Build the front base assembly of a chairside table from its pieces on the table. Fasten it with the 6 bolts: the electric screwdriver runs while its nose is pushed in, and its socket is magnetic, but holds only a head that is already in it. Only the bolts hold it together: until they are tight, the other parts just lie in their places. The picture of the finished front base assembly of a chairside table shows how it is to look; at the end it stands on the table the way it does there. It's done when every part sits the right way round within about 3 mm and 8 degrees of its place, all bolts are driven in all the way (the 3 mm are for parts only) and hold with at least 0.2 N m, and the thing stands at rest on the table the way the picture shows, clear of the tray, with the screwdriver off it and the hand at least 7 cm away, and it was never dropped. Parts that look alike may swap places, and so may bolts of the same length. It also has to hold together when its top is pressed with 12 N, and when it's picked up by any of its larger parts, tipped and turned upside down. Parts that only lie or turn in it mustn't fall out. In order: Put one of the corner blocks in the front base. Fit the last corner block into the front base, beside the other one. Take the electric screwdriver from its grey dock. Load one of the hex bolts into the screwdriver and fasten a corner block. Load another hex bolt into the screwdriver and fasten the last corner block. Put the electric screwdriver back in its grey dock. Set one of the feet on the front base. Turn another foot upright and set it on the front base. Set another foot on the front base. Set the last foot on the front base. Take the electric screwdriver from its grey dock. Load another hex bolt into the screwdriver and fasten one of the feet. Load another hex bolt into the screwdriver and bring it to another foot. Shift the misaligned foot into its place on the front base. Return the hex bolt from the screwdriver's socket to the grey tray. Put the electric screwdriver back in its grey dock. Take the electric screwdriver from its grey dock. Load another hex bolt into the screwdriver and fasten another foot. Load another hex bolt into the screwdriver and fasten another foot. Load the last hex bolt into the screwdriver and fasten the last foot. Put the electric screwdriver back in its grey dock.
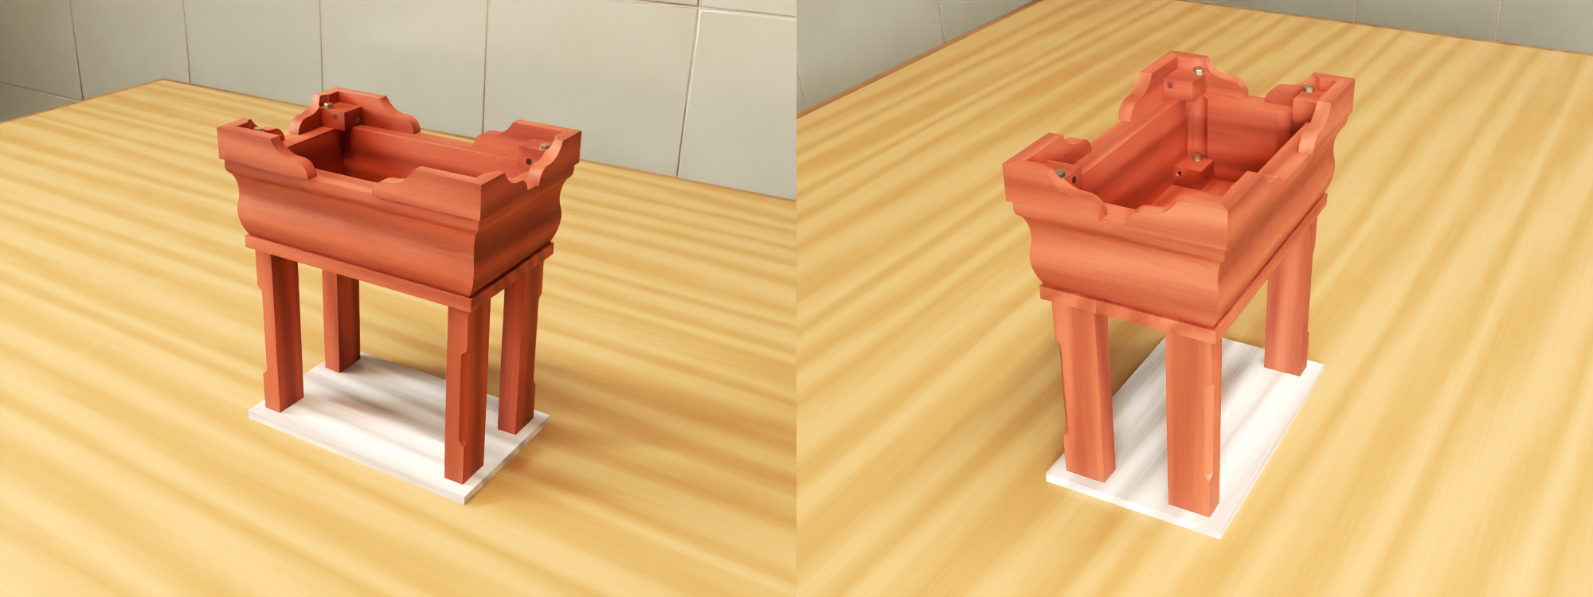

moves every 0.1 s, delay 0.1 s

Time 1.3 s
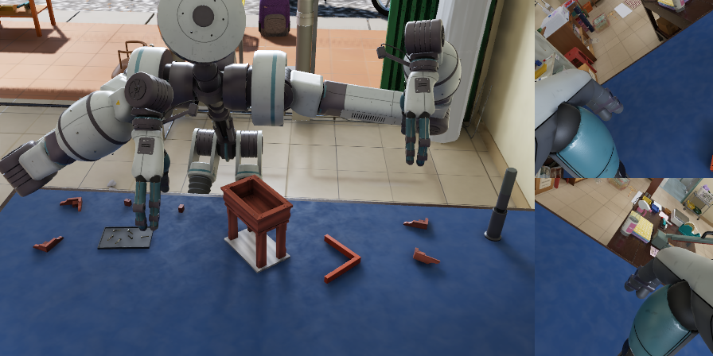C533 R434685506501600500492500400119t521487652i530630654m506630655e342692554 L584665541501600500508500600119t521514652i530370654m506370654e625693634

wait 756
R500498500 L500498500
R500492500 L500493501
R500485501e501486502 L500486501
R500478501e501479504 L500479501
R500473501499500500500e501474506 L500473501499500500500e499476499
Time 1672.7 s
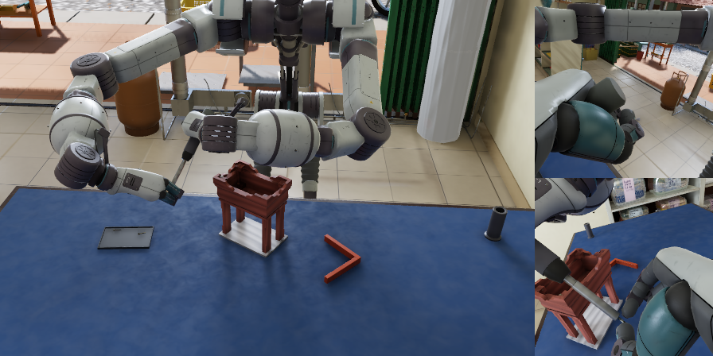C533 R434704544533573560588499453002t524542633i527574635m509554591e372660629 L460684585523571567587516453000t548420626i530448581m508450581e564682582

hold
R499499498m500500501
R497496495 Lm500495493
R496494491
R496492489 Li501495488
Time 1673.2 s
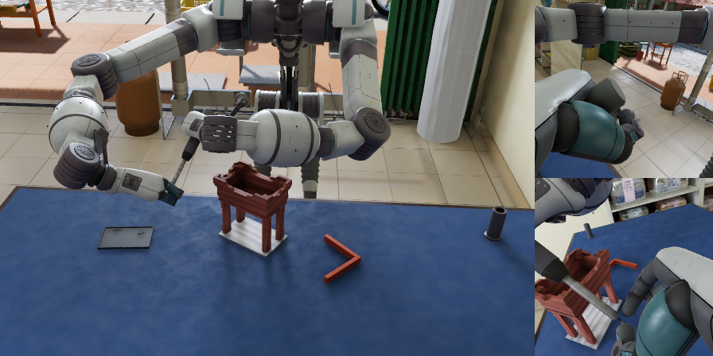C533 R433703542533573560588499453002t524541633i527575635m509554593e373659628 L460684585523571567587516453000t547420626i529448581m508450580e564682582

R497493491 L502496501500498500500
L505489503502495500500m500495493
L508484505505492500500
L509483506507489500500
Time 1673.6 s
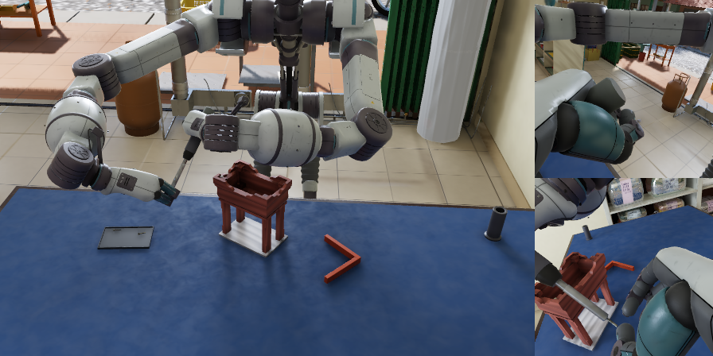C533 R431701539533573560588499453002t524541633i527575635m509554593e375659626 L461682586521569569589516457000t548420626i530448581m508450580e568683583

R500498506 L509485505508487499500
R498496516 L509487503509486499500i501495489e530510505
R496494529e476494527 L508488503510487500500
R495491540499501501500 L507488504510487500500
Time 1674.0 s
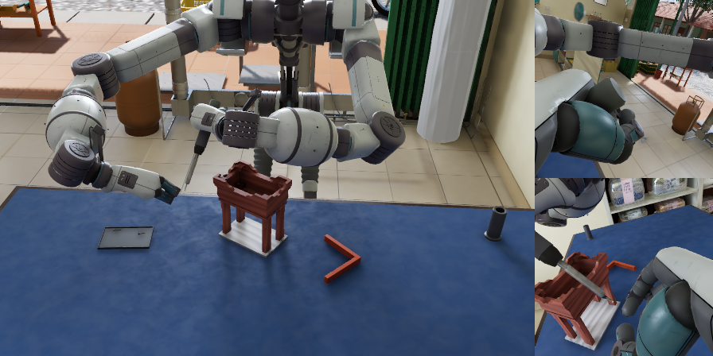C533 R431701543533573560588499453002t524541633i527575635m509554593e370658631 L464676588509560580595519476000t548420626i530448581m508450580e579687585

R494489545 L507488504510488500500
R494488545 L507488503511488500500i502495489
R495491540500500500500e478492536 L507490503511488500500m499495494
R496492534 L507491502512488500500
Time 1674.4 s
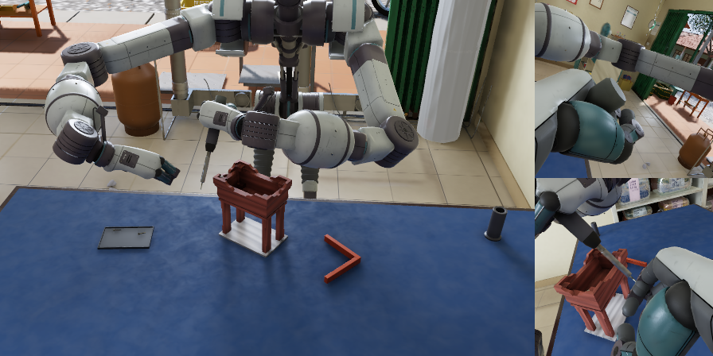C533 R429697561532574559588500453002t524541633i527575635m509554593e359655648 L466671590494547588598520496000t548420626i530448581m508450580e589693588

R496493528 L507490502512489500500
R497496523501501500500 L506492504512489500500e524512514
R498496516 L506490504512489501500
L507490504512489501500i501495489
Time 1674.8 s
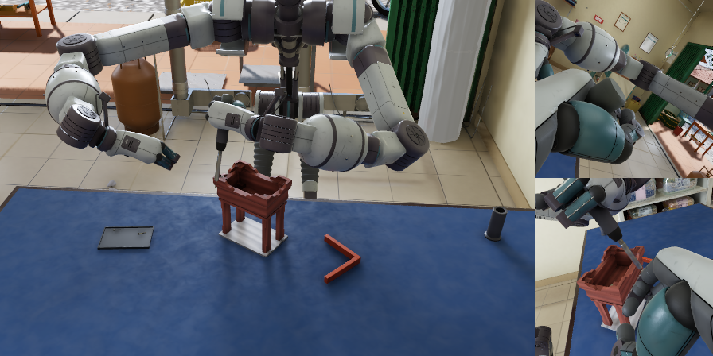C533 R428694572532574559588500452002t524541633i527575635m509554593e354653657 L468666591480531593597519515000t548420626i530448581m507450581e598698594

L507493504512490501500m500495494
R500500499 L507491504513491501500
L506490504513491502500
L506490505513491502500e522510516
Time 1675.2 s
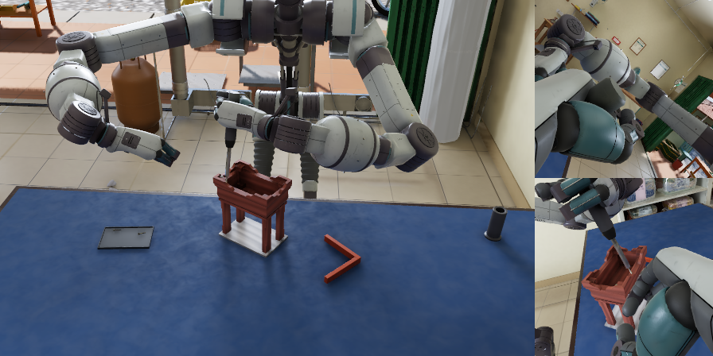C533 R428694573532574559588500452002t524541633i527575635m509554593e354653657 L470662593467513593594516531000t548420626i530448581m507450581e607704600

L507490506513491502500
L508489506514491502500m501495493
L509487507514492503500
L510485508514492503500
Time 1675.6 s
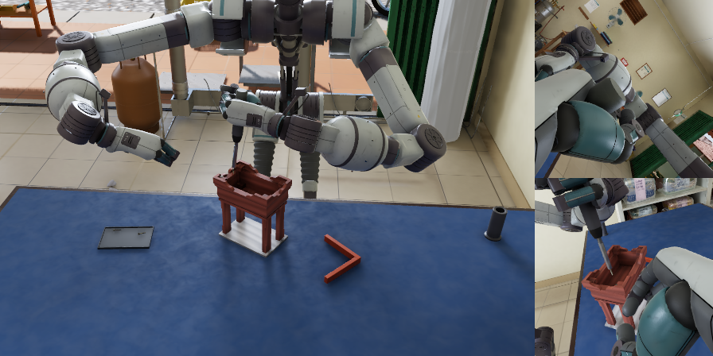C533 R428694573532574559588500452002t524541633i527575635m509554593e354653657 L472657595455494589588511545000t548420626i530448581m508450580e615708607

L509490507511494503500
L507501505
L504508503502499501500
Lm500495494
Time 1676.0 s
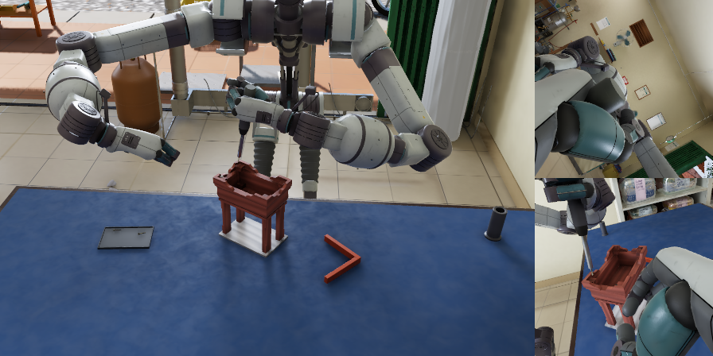C533 R428694573532574559588500452002t524541633i527575635m509554593e354653657 L475654597449482584585507552000t548420626i530448581m508450580e620712613

hold
hold
hold
hold
hold
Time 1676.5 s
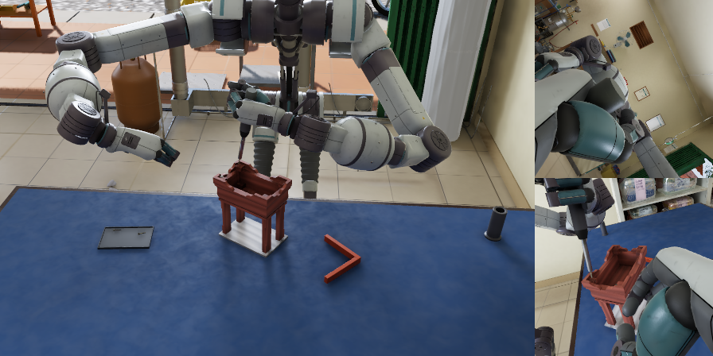C533 R428694573532574559588500452002t524541633i527575635m509554593e354653657 L475655597449481584585507553000t548420626i530448581m508450580e620712613

L500499500499500499500
Lm499495494
hold
hold
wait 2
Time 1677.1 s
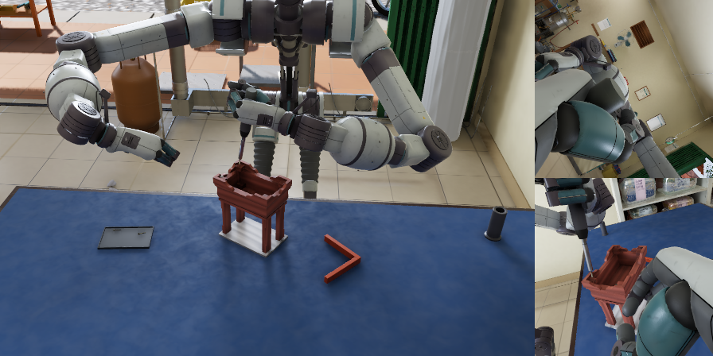C533 R428694573532574559588500452002t524541633i527575635m509554593e354653657 L475655597449481584585507553000t548420626i530448581m507450580e620712613

Lm500496494
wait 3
Lm501496494
hold
Li501495489
hold
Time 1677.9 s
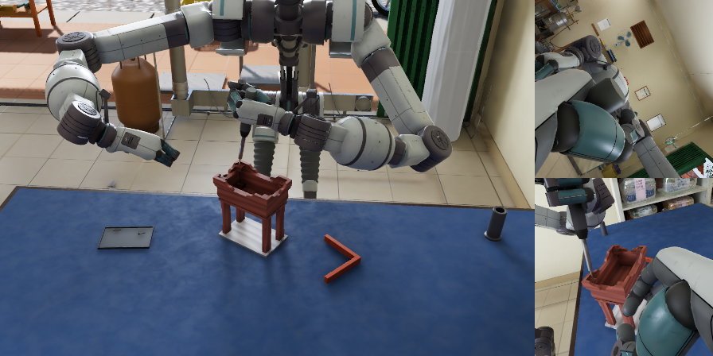C533 R428694573532574559588500452002t524541633i527575635m509554593e354653657 L475655597449481584585507553000t548420626i530448581m508450581e620712613

hold
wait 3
Lt496491493m500496494
hold
hold
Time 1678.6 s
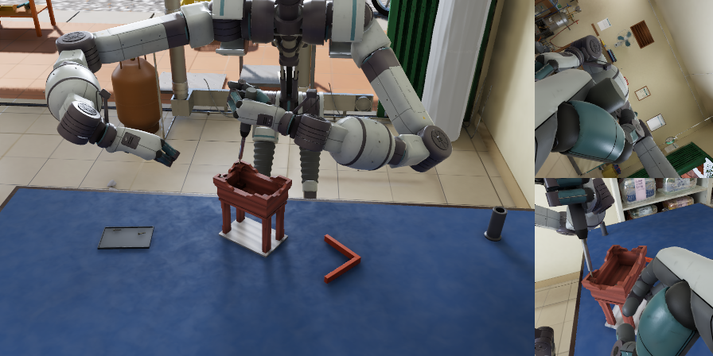C533 R428694573532574559588500452002t524541633i527575635m509554593e354653657 L475655597449481584585507553000t548420626i530448581m508450580e620712613

hold
hold
hold
Lm499496494
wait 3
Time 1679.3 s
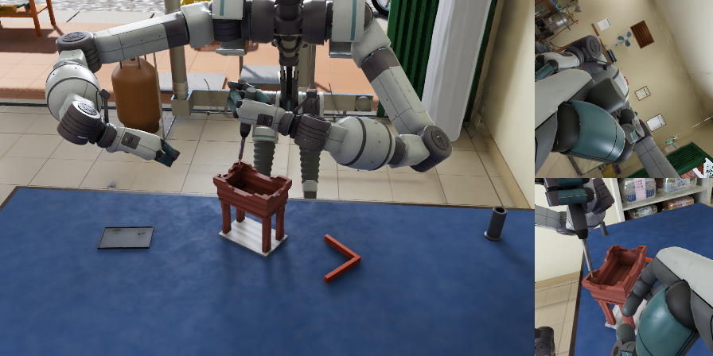C533 R428694573532574559588500452002t524541633i527575635m509554593e354653657 L475655597449481584585507553000t548420626i530448581m508450580e620712613

hold
Lm500496494
hold
hold
Lm501496494
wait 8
Lm500496494
hold
hold
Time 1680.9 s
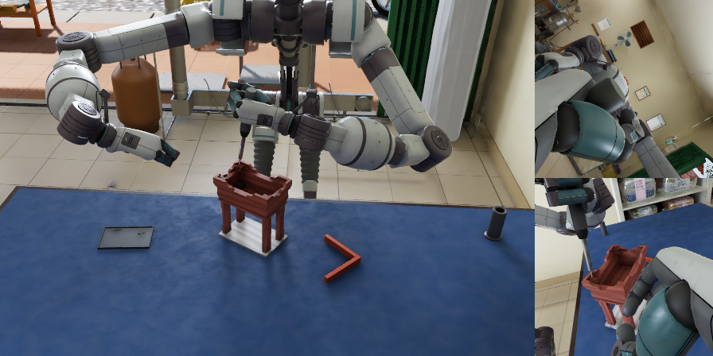C533 R428694573532574559588500452002t524541633i527575635m509554593e354653657 L475655597449481584585507553000t548420626i530448581m508450580e620712613

hold
hold
hold
hold
Lm499496494
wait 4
Lm500496494
hold
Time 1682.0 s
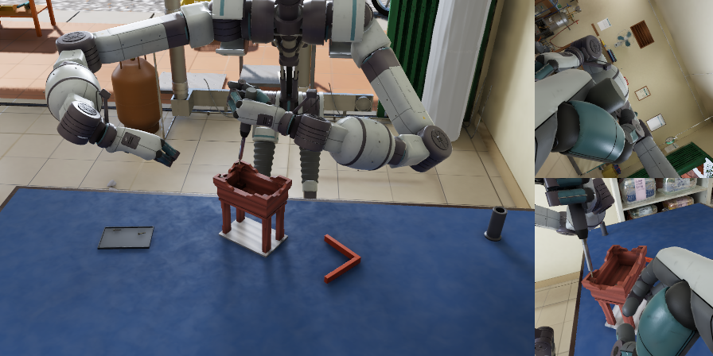C533 R428694573532574559588500452002t524541633i527575635m509554593e354653657 L475655597449481584585507553000t548420626i530448581m507450580e620712613

hold
Lm501496494
hold
hold
Lt496490493
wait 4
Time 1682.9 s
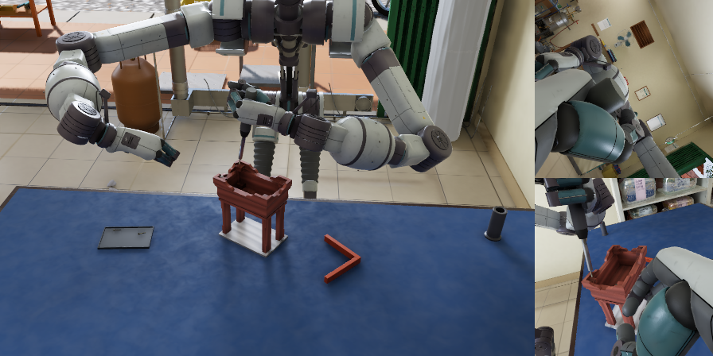C533 R428694573532574559588500452002t524541633i527575635m509554593e354653657 L475655597449481584585507553000t548420626i530448581m508450580e620712613

hold
hold
hold
Lm500496494
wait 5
Lm499495494
hold
hold
hold
Lm500496494
Lt496491493
hold
hold
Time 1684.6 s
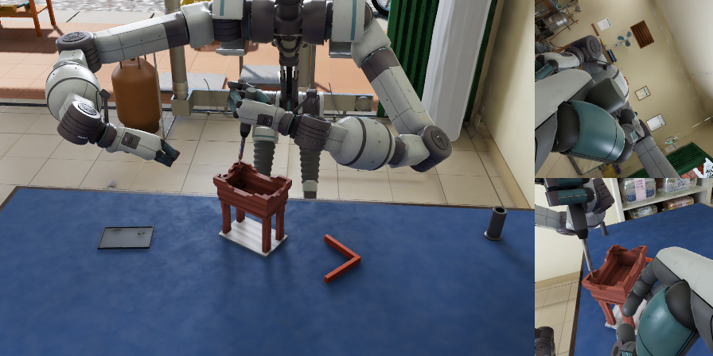C533 R428694573532574559588500452002t524541633i527575635m509554593e354653657 L475655597449481584585507553000t548420626i530448581m507450580e620712613

Lm501496494
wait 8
Lm500496494
L499501501500500500500
L497503503500500501500
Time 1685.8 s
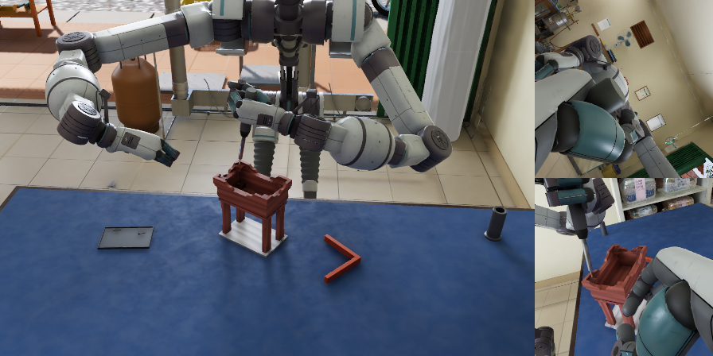C533 R428694573532574559588500452002t524541633i527575635m509554593e354653657 L475655597449481584585507553000t548420626i530448581m508450580e620712613

L497504503500500502500
L498503502
L499503501
L499502501
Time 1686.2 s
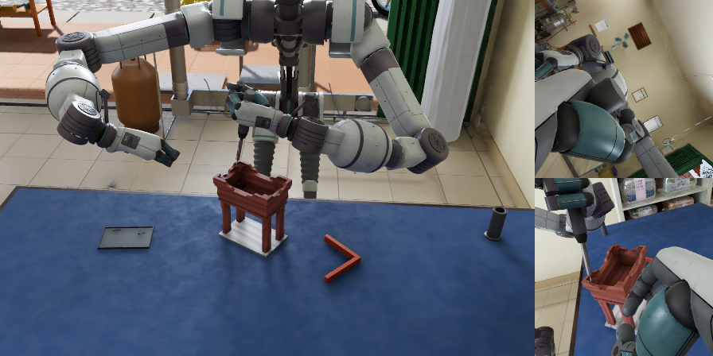C533 R428694573532574559588500452002t524541633i527575635m509554593e354653657 L474656598450479584584508553000t548420626i530448581m508450580e618715614

L500502501
L500502501m499496494
hold
L500501500
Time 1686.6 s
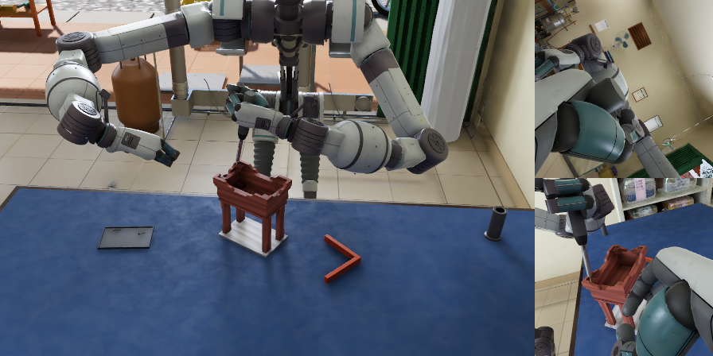C533 R428694573532574559588500452002t524541633i527575635m509554593e354653657 L474657598450480584584508553000t548420626i530448581m507450580e618715615

hold
L500501499
L501501499m500496494
hold
